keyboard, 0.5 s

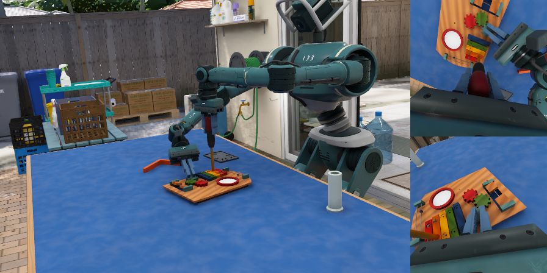R -87 478 1438, 26 56 -79, -95 -1 -31, 8. L -4 335 1497, 0 100 0, -68 0 73, 34. Base. Camera 520, -2 23 97, 100 7 0

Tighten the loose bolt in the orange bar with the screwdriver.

L> d2 r18 s2 x34
